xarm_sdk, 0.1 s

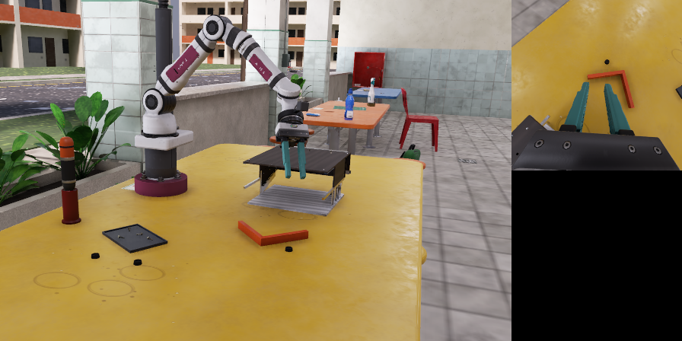R 492 -176 908, 27 -57 -78, -86 -51 8, 27. Camera 773 -1317 1193, -31 92 -23, 94 33 3
arm.set_servo_cartesian([491.6, -176.0, 908.3, 174.4, -38.7, -56.0])
arm.set_gripper_position(289)

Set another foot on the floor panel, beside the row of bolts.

arm.set_servo_cartesian([502.1, -223.7, 891.6, 175.7, -35.3, -57.3])
